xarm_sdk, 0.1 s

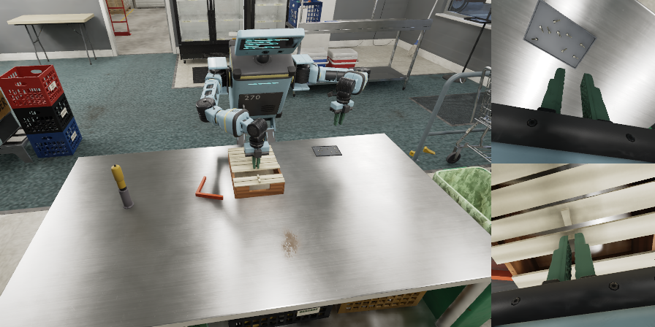R 619 -112 860, 0 0 -100, -1 100 0, 7. L 407 370 942, 0 0 -100, -26 97 0, 22. Base. Camera 1688 -308 1681, -79 11 -60, 14 99 0
right.set_servo_cartesian([619.2, -111.8, 859.6, -179.8, -0.3, -179.5])
right.set_gripper_position(52)
left.set_servo_cartesian([406.9, 369.8, 941.9, -179.9, 0.1, -164.9])
left.set_gripper_position(169)
base.move(0.0, 0.0, 0.0)

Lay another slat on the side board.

right.set_servo_cartesian([619.2, -111.8, 855.1, -179.8, -0.2, -179.6])
right.set_gripper_position(1)
left.set_servo_cartesian([406.9, 369.9, 941.9, -180.0, 0.0, -164.9])
base.move(0.1, 0.0, 0.0)
